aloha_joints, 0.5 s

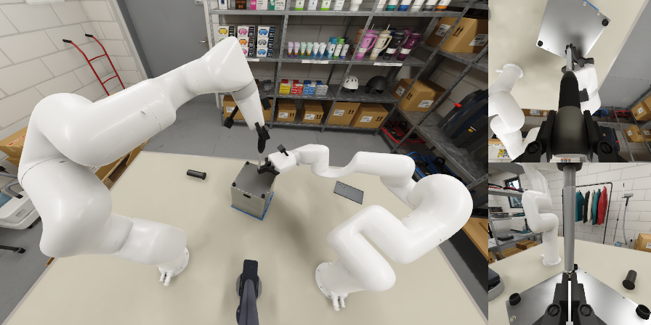R joints -57 64 82 124 29 60 -113, 406 -22 1013, -50 86 -3, 86 50 0, 3. L joints 5 -14 26 98 26 79 128, 396 -4 1228, 6 -42 -91, 99 14 0, 34. Camera -81 9 1568, 68 8 -73, 11 -99 0
[0.084, -0.249, 0.451, 1.704, 0.451, 1.387, 2.228, 0.38, -0.992, 1.111, 1.423, 2.164, 0.499, 1.046, -1.979, 0.03]

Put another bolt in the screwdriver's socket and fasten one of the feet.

[0.086, -0.260, 0.451, 1.747, 0.459, 1.357, 2.213, 0.22, -0.992, 1.111, 1.423, 2.164, 0.500, 1.047, -1.979, 0.04]
